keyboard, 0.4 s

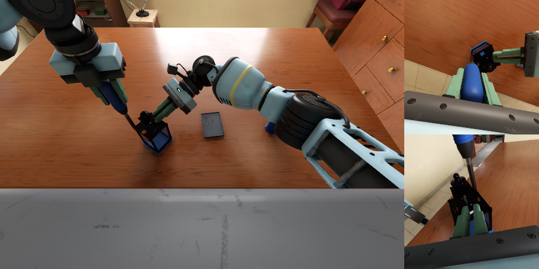R -143 418 309, -75 41 -52, -57 0 82, 9. L -215 298 275, 0 100 -1, 99 0 17, 31. Base. Head 0 60. Camera 1297, 0 87 50, 100 0 0

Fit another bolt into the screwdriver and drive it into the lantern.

R> d1 r1 L> a2 r21 s1 x31
